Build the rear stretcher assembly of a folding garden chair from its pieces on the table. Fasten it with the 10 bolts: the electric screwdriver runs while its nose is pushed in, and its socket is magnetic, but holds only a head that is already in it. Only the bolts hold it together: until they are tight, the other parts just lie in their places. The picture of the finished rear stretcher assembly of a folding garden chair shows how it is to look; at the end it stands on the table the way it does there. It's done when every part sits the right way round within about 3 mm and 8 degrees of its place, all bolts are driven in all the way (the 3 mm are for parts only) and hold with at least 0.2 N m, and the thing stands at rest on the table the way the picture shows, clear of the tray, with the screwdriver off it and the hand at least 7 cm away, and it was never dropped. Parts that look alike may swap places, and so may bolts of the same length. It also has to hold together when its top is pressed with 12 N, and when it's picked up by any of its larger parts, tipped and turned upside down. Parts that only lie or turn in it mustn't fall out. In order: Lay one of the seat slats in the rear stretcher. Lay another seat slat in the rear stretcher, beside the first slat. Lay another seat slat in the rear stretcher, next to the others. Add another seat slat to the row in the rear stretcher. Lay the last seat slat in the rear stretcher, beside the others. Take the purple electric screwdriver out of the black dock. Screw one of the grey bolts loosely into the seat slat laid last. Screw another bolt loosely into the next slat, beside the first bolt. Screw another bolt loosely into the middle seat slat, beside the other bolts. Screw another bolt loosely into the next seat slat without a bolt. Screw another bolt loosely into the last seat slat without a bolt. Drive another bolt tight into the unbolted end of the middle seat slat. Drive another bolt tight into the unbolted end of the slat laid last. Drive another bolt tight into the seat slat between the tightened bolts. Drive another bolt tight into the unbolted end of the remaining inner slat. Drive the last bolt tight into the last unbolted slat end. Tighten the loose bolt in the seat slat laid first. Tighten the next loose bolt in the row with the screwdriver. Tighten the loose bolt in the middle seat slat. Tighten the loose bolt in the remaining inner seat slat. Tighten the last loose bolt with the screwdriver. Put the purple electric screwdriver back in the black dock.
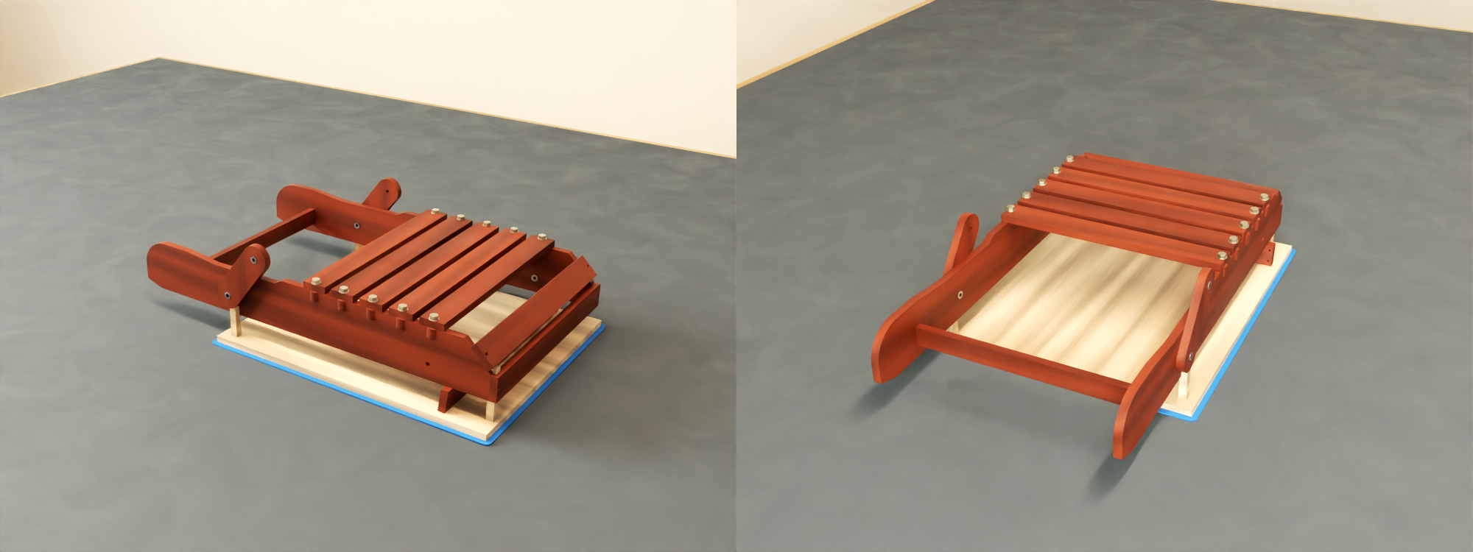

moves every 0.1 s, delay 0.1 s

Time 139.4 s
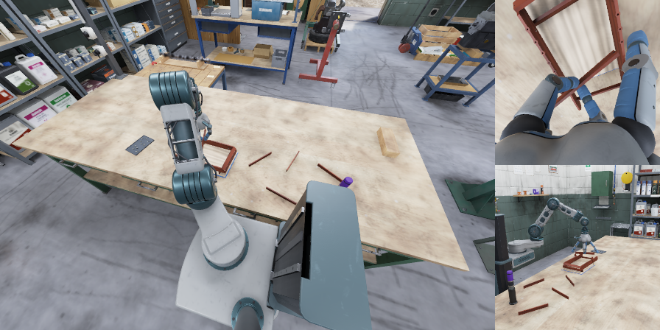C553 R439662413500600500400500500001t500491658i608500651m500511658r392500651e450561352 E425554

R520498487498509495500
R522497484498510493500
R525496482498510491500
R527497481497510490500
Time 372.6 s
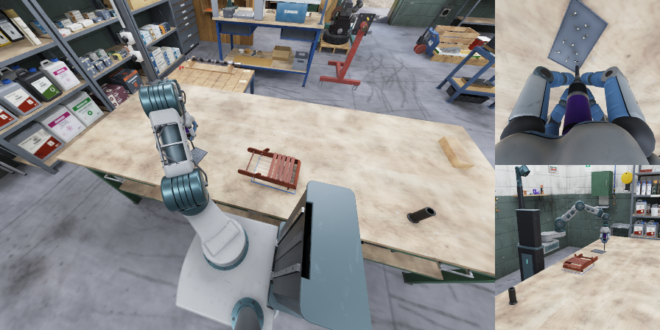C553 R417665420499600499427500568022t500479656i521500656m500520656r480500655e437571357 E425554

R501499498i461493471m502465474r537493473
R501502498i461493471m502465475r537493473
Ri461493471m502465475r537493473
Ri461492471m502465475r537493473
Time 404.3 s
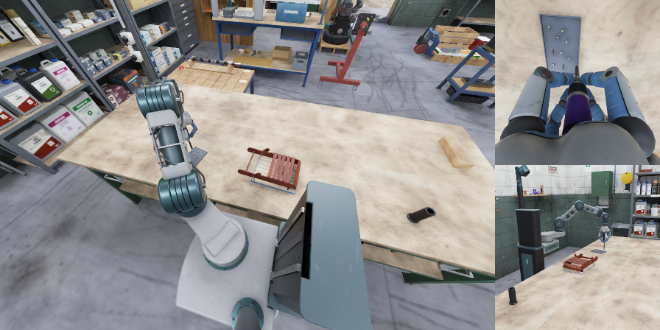C553 R415664419498600499466500594022t500480656i521500656m500520656r480500655e436571356 E425554

Rt501524486i459490468m504470481r535490474
Rt501525486i459490469m504470481r535490475
Rt501525486i459490469m504470481r535490475
Rt501525486i459490469m504470481r535490475
Rt501524486i459490468m504470481r535490475
Rt501524486i459490468m504470481r535490475
Rt501525486i459490468m504470481r535490474
Rt501525486i459490469m504470481r535490475
Rt501525486i459490469m504470481r535490475
Rt501524486i459490468m504470481r535490474
Rt501524486i459490468m504470481r535490475
Rt501525486i459490469m504470481r535490475
Rt501525486i459490469m504470481r535490475
Rt501525486i459490469m504470481r535490475
Rt501524486i459490468m504470481r535490475
Rt501524486i459490468m504470481r535490475
Rt501525486i459490468m504470481r535490475
R500502500t501525486i459490469m504470481r535490475
R499504500500505500500t501525486i459490469m504470481r535490475
R499501499500523500500t501524486i459490468m504470481r535490475
R500499499500542500500t501524486i459490468m504470481r535490475
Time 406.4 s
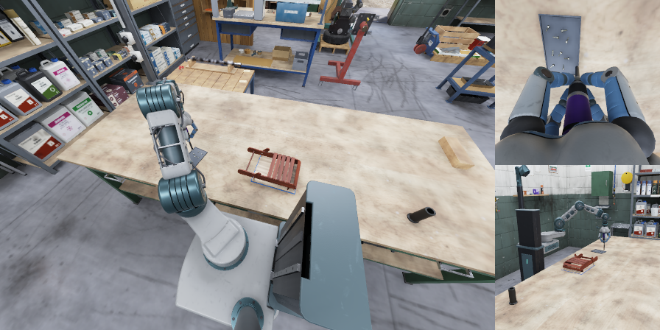C553 R415665419498600499469500595022t500480656i521500656m500520656r480500655e435572356 E425554

R501499499500550500500t501524486i459490468m504470481r535490475
R501499500500542500500t501525486i459490469m504470481r535490475
R501499500500505500500t501525486i459490469m504470481r535490475
R500499500500468500500t501525486i459490468m504470481r535490475
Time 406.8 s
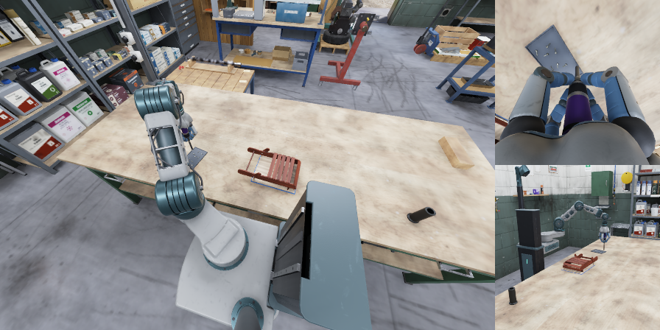C553 R415665419498600500531501595022t500480656i521500656m500520656r480500655e434572355 E425554

R500498500500451500500t501524486i459490468m504470481r535490475
R500498500500453500500t501524486i459490468m504470481r535490475
R500499500500472500500t501524486i459490469m504470481r535490475
R500500500500490500500t501525486i459490469m504470481r535490475
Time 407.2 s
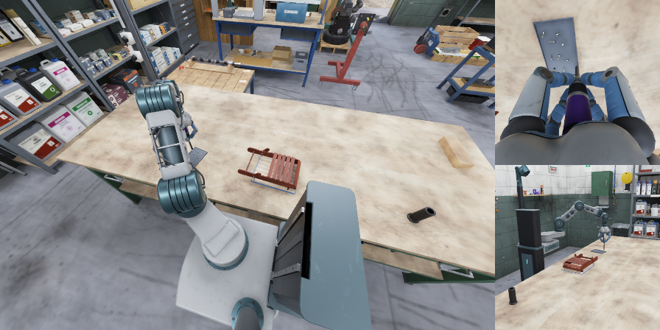C553 R415665419498600499475500597022t500480656i521500656m500520656r480500655e435571356 E425554

Rt501525486i459490468m504470481r535490475
Rt501525486i459490468m504470481r535490475
Rt501524486i459490468m504470481r535490475
Rt501524486i459490468m504470481r535490475
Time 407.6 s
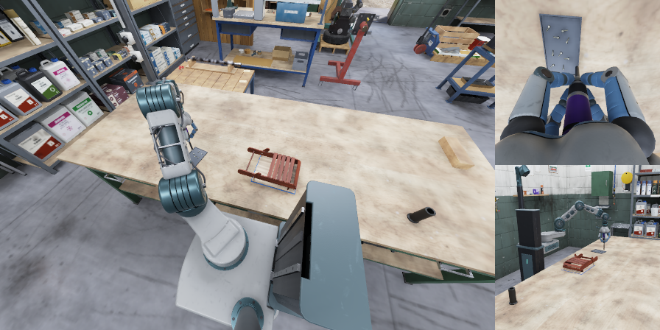C553 R415665419498600499466501594022t500480656i521500656m500520656r480500655e436571356 E425554

Rt501524486i459490468m504470481r535490475
Rt501525486i459490468m504470481r535490475
Rt501525486i459490468m504470481r535490475
R500500500t501525486i459490468m504470481r535490475
Rt501524486i459490468m504470481r535490475
Rt501524486i459490468m504470481r535490475
R501501500t501524486i459490468m504470481r535490475
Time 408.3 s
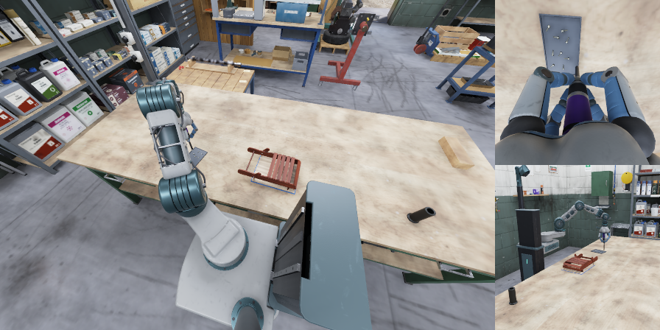C553 R415665419498600499466500594022t500480656i521500656m500520656r480500655e435571356 E425554

Rt501525486i459490468m504470481r535490475
Rt501524486i459490469m504470481r535490475
Rt501524486i460490469m504470481r535490475
Rt501524486i460490469m504470481r535490475
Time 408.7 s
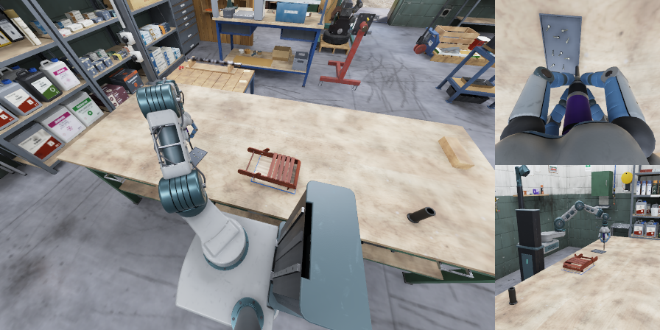C553 R415665419498600499466500594022t500480656i521500656m500520656r480500655e436571356 E425554

Rt501524486i459490469m504470481r535490475
Rt501524486i460490469m504470481r535490475
R499500500t501524486i460490469m504470481r535490475
Rt501525486i460490469m504470481r535490475
Rt501525486i459490469m504470481r535490475
R500499500t501524486i459490469m504470481r535490475
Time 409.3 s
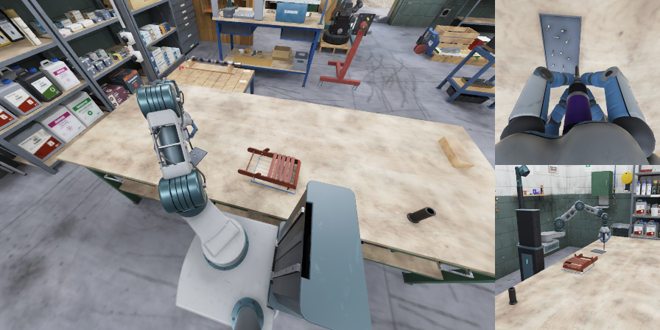C553 R415665419498600499466501594022t500480656i521500656m500520656r480500655e436572356 E425554

Rt501524486i460490469m504470481r535490475
Rt501524486i460490469m504470481r535490475
Rt501525486i460490469m504470481r535490475
Rt501525486i459490469m504470481r535490475
Rt501524486i459490469m504470481r535490475
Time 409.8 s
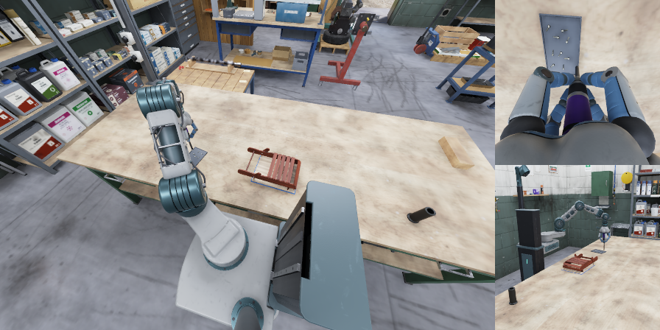C553 R415665419498600499466501594022t500480656i521500656m500520656r480500655e436571356 E425554

Rt501524486i460490469m504470481r535490475
Rt501524486i460490469m504470481r535490475
R500496500t501525486i460490469m504470481r535490475
R500492500t501525486i459490469m504470481r535490475
R500486500500501500500t501524486i459490468m504470481r535490475
R500481500500502500500t501524486i460490469m504470481r535490475
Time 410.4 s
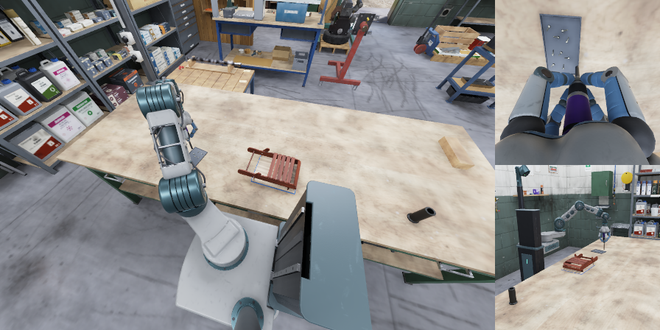C553 R415664419498600499466500594022t500480656i521500656m500520656r480500655e436571356 E425554

R501473500500504500500t501524486i460490469m504471481r535490475
R503467499500506500500t501525486i460490469m504471481r535490475
R506466497500507500500t501525486i459490469m504471482r535490475
R510469495500508500500t501525486i459490469m504470482r535490475
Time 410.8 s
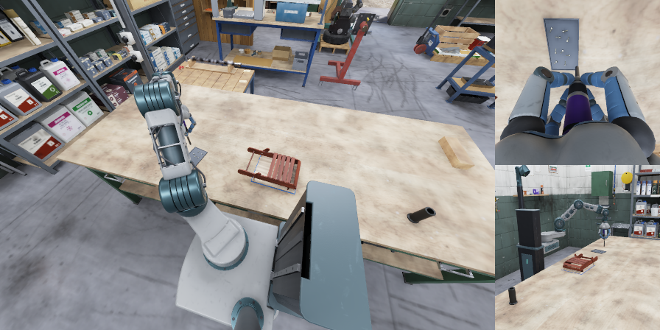C553 R416653419498600499472500596022t500480656i521500656m500520656r480500655e437568353 E425554

R517474491500509500500t501524486i460490469m504470481r535490475
R522479488499510500500t501524486i460490469m504470481r535490475
R529486484499511500500t501524486i460490469m504470481r535490475
R535492482500512500500t501525486i459490469m504470481r535490475
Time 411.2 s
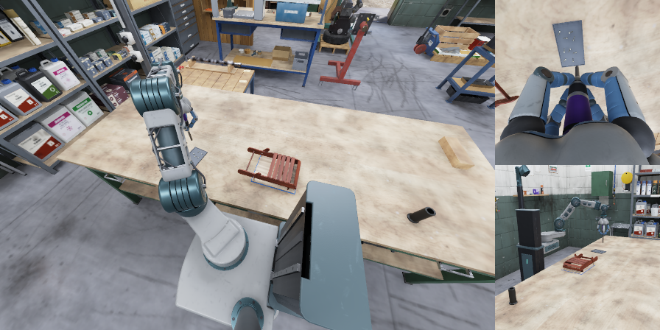C553 R422642415498600499485500599022t500480656i521500656m500520656r480500655e441562347 E425554

R541495479500512500500t501525485i459490468m504470481r535490475e512486476
R545497477500513499500t501525486i459490469m504470481r535490475
R546499476499513499500t501524486i460490469m504470481r535490475
R546499477499513500500t501524486i460490469m504470481r535490475
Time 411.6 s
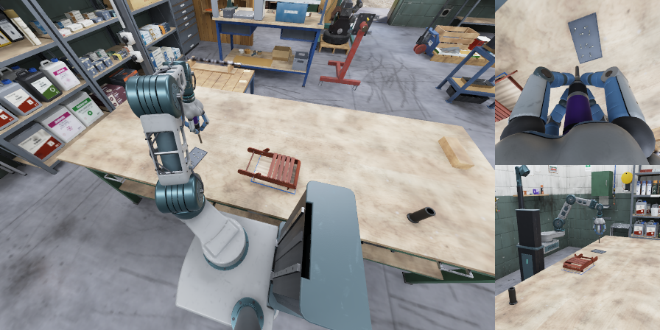C553 R439640406498600500503500600022t500480656i521500656m500520656r480500655e446555337 E425554

R547499477499514500500t501525486i459490469m504470481r535490475
R547499477500514499500t501525485i459490468m504470481r535490475
R548500476500514499500t501525485i459490468m504470481r535490475
R549500476499514500500t501525486i459490469m504470481r535490475
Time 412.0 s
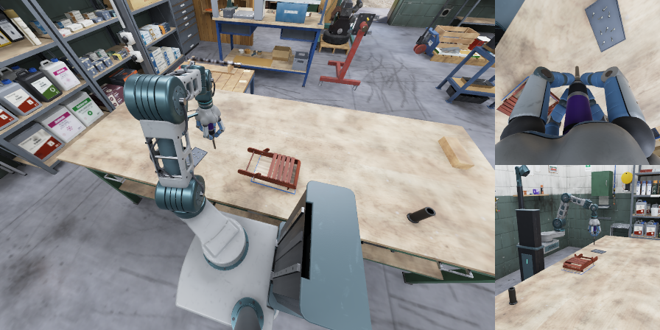C553 R459640396498600500523500597022t500480656i521500656m500520656r480500655e452551328 E425554

R548499476499514500500t501524486i460490469m504470481r535490475
R546498476499514500500t501524486i459490469m504470481r535490475
R546498476500514499500t501525486i459490468m504470481r535490475
R548498477500513499500t501525485i459490468m504470481r535490475
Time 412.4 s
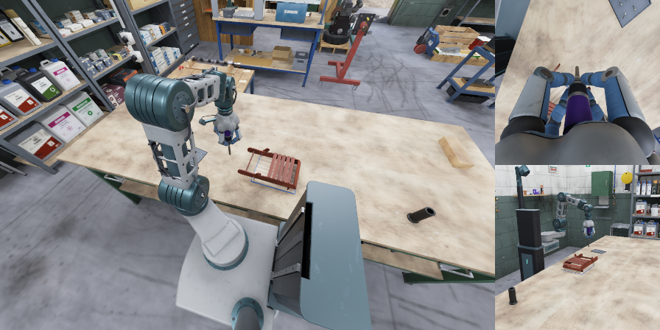C553 R479640385497600501543501590022t500480656i521500656m500520656r480500655e457549322 E425554

R548498478499512500500t501525485i459490468m504470481r535490475
R547498478499512500500t501524486i459490469m504470481r535490475
R547499477499512500500t501524486i459490469m504470481r535490475
R546499475500511499500t501525486i459490468m504470481r535490475
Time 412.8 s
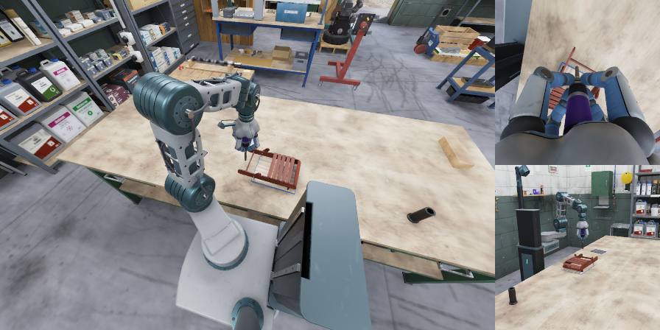C553 R499640375498600501559501580021t500480656i521500656m500520656r480500655e462548320 E425554

R543499476500510499500t501525485i459490468m504470481r535490475
R539500479500509500500t501525486i459490469m504470481r535490475
R534503482499508500500t501524486i460490469m504470481r535490475
R528506485499507499500t501524486i459490469m504470481r535490475
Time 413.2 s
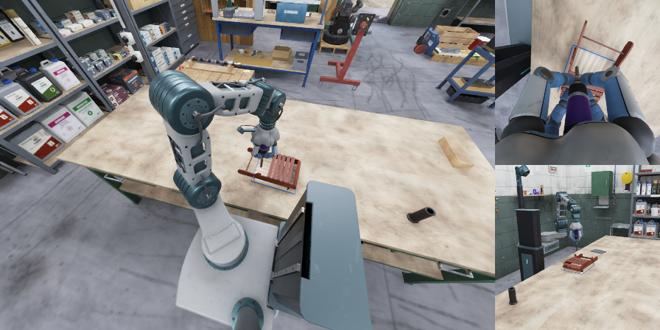C553 R518640365498600502571501571021t500480656i521500656m500520656r480500655e468548321 E425554

R520508489500506499500t501524486i459490468m504470481r535490475
R512509493500504500500t501525486i459490468m504470481r535490475
R507509496t501525486i459490469m504470481r535490475
R501509499t501525486i460490469m504470481r535490475
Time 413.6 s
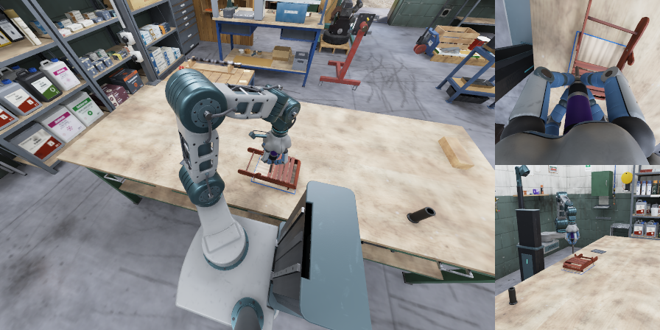C553 R527644360498600501577501564021t500480656i521500656m500520656r480500655e474549323 E425554

R499506500t501524486i459490468m504470481r535490475
Rt501524486i459490468m504470481r535490475
Rt501524486i459490468m504470481r535490475
Rt501524486i460490469m504470481r535490475
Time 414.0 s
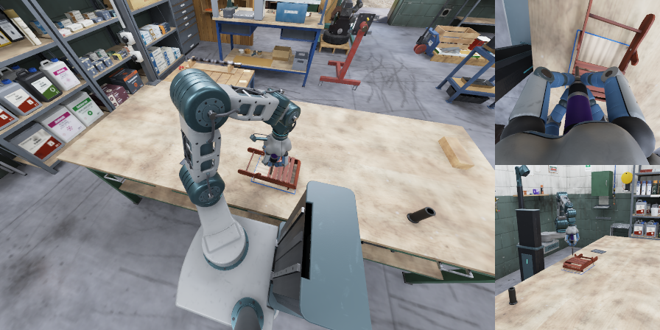C553 R527647359498600501577501564021t500480656i521500656m500520656r480500655e475549324 E425554

Rt501524486i460490469m504470481r535490475
Rt501524486i459490468m504470481r535490475
Rt501524486i459490468m504470481r535490475
Rt501524486i459490468m504470481r535490475
Rt501524486i460490469m504470481r535490475
Rt501524486i460490469m504470481r535490475
Rt501524486i459490468m504470481r535490475
Rt501524486i459490468m504470481r535490475
Rt501524486i459490468m504470481r535490475
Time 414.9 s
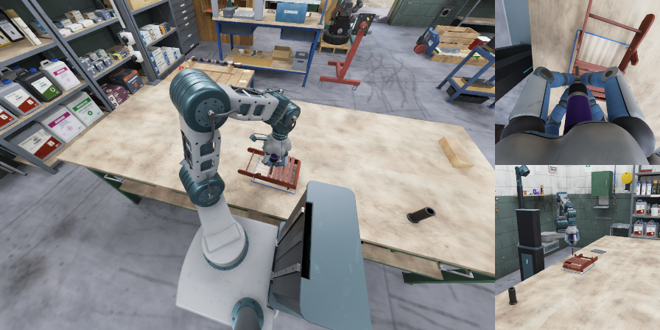C553 R527646360498600501577501564021t500480656i521500656m500520656r480500655e475549324 E425554

Rt501524486i460490469m504470481r535490475
Rt501524486i460490469m504470481r535490475
Rt501524486i459490468m504470481r535490475
Rt501524486i459490468m504470481r535490475
Rt501524486i459490468m504470481r535490475
Rt501524486i460490469m504470481r535490475
Rt501524486i460490469m504470481r535490475
Rt501524486i459490468m504470481r535490475
Rt501524486i459490468m504470481r535490475
Rt501524486i459490468m504470481r535490475
Rt501524486i460490469m504470481r535490475
Rt501524486i460490469m504470481r535490475
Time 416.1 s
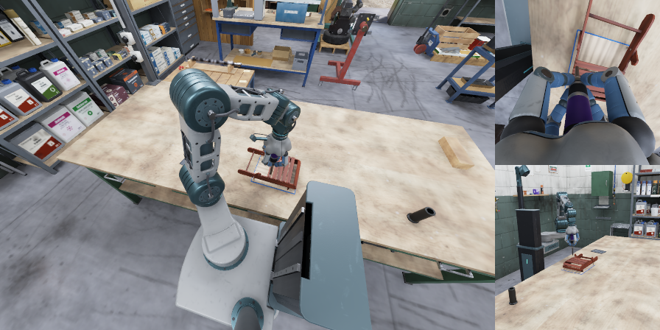C553 R527646360498600501577501564021t500480656i521500656m500520656r480500655e475549324 E425554

Rt501524486i459490468m504470481r535490475
Rt501524486i459490468m504470481r535490475
Rt501524486i459490468m504470481r535490475
Rt501524486i460490469m504470481r535490475
Rt501524486i460490469m504470481r535490475
Rt501524486i459490468m504470481r535490475
Rt501524486i459490468m504470481r535490475
Rt501524486i459490468m504470481r535490475
Rt501524486i460490469m504470481r535490475
R498501499t501524486i460490469m504470481r535490475
R496504498t501524486i459490468m504470481r535490475
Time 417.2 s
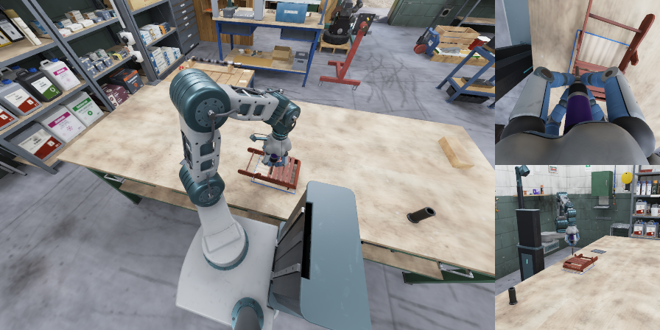C553 R527646360498600501577501564021t500480656i521500656m500520656r480500655e475549324 E425554

R496504498t501524486i459490468m504470481r535490475
R497503498t501524486i459490468m504470481r535490475
Rt501524486i460490469m504470481r535490475
Rt501524486i460490469m504470481r535490475
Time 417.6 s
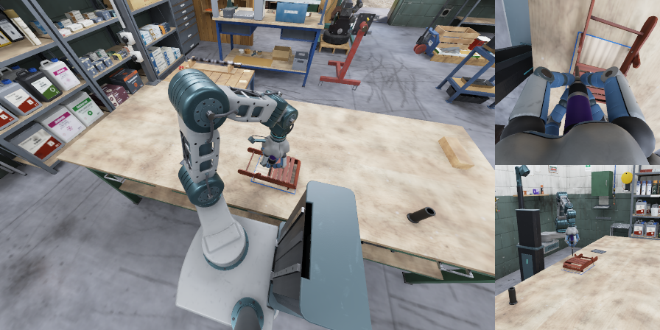C553 R526648359498600501577501564021t500480656i521500656m500520656r480500655e474549323 E425554

Rt501524486i459490468m504470481r535490475
Rt501524486i459490468m504470481r535490475
Rt501524486i459490468m504470481r535490475
Rt501524486i460490469m504470481r535490475
Rt501524486i460490469m504470481r535490475
Rt501524486i459490469m504470481r535490475
R500500500t501524486i459490468m504470481r535490475
R500500501t501524486i459490468m504470481r535490475
Rt501524486i459490469m504470481r535490475
Rt501524486i460490469m504470481r535490475
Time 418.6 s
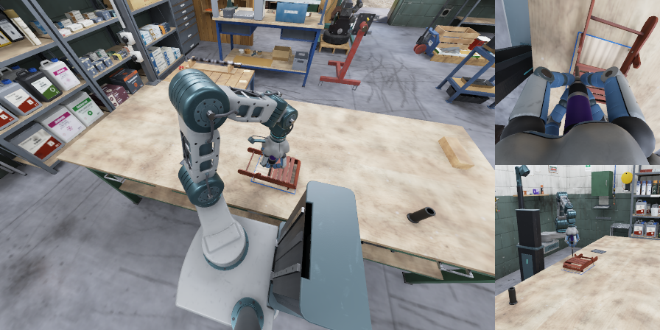C553 R526649359498600501577501564021t500480656i521500656m500520656r480500655e474549323 E425554

Rt501524486i459490469m504470481r535490475
Rt501524486i459490468m504470481r535490475
Rt501524486i459490468m504470481r535490475
Rt501524486i459490469m504470481r535490475
Rt501524486i460490469m504470481r535490475
R500500500t501524486i459490469m504470481r535490475
R500502500t501524486i459490468m504470481r535490475
R500503499t501524486i459490468m504470481r535490475
Rt501524486i459490469m504470481r535490475
R500499499t501524486i460490469m504470481r535490475
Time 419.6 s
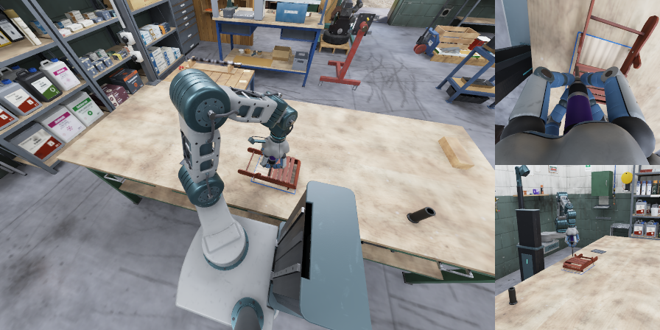C553 R526650359498600501577501564021t500480656i521500656m500520656r480500655e475549324 E425554

Rt501524486i459490469m504470481r535490475
Rt501524486i459490468m504470480r535490475
Rt501524486i459490468m504470480r535490475
Rt501524486i459490469m504470481r535490475
Rt501524486i460490469m504470481r535490475
Rt501524486i459490469m504470481r535490475
Rt501524486i459490468m504470480r535490475
Rt501524486i459490468m504470480r535490475
Rt501524486i459490469m504470481r535490475
Rt501524486i460490469m504470481r535490475
Rt501524486i459490469m504470481r535490475
Rt501524486i459490468m504470480r535490475
Rt501524486i459490468m504470480r535490475
Rt501524486i459490469m504470481r535490475
Rt501524486i460490469m504470481r535490475
Rt501524486i459490469m504470481r535490475
Rt501524486i459490468m504470480r535490475
Rt501524486i459490468m504470480r535490475
Rt501524486i459490468m504470480r535490475
R499499500t501524486i460490469m504470480r535490475
Rt501524486i460490469m504470480r535490475
R499500500t501524486i459490468m504470480r535490475
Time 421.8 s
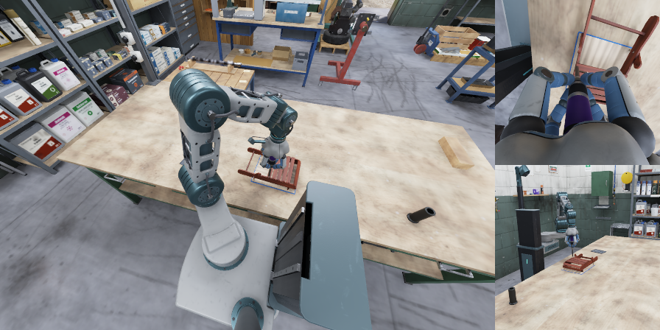C553 R526650359498600501577501564021t500480656i521500656m500520656r480500655e475549324 E425554

R499501500t501524486i459490468m504470480r535490475
R499502500t501524486i459490468m504470480r535490475
R499502500t501524486i460490469m504470481r535490475
R500501500t501524486i460490469m504470480r535490475
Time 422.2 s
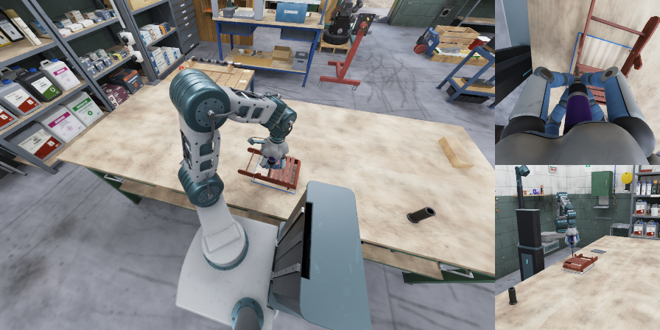C553 R525650359498600501577501564021t500480656i521500656m500520656r480500655e475549324 E425554

Rt501524486i459490468m504470480r535490475
Rt501524486i459490468m504470480r535490475
Rt501524486i459490468m504470480r535490475
Rt501524486i460490469m504470480r535490475
Rt501524486i460490469m504470480r535490475
Rt501524486i459490468m504470480r535490475
Rt501524486i459490468m504470480r535490475
Rt501524486i459490468m504470480r535490475
R501500499t501524486i460490469m504470480r535490475
R502500499t501524486i460490469m504470480r535490475
R501500498t501524487i459490469m504470481r535490475
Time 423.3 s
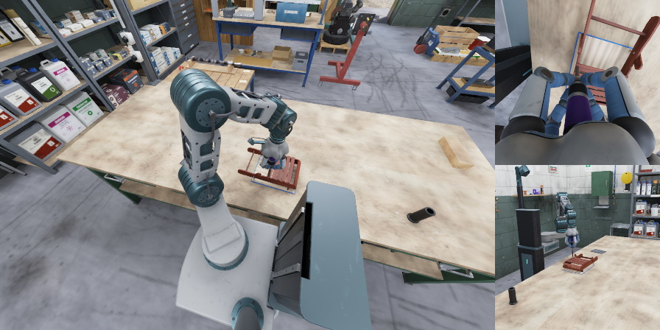C553 R526651359498600501577501564021t500480656i521500656m500520656r480500655e475549324 E425554

Rt501524486i459490468m504470480r535490474
R501499500t501524486i459490469m504470481r535490475
Rt501525486i460490469m504470480r535490475
R501499501t501524486i460490469m504470480r535490475
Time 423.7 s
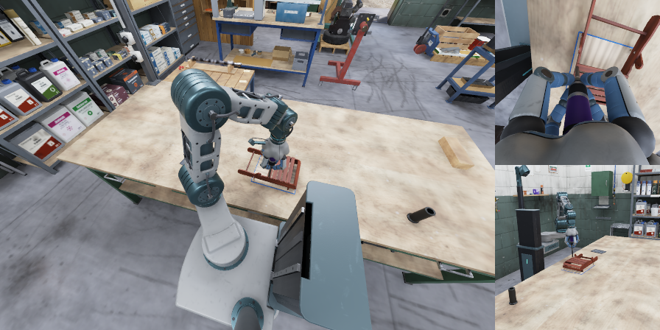C553 R526651359498600501577501564021t500480656i520500656m500520656r480500655e475549324 E425554

R500499501t501524486i459490468m504470480r535490474
R499499501t501524486i459490468m504470480r535490474
Rt501524486i459490468m504470480r535490474
R498499499t501524486i460490469m504470480r535490475
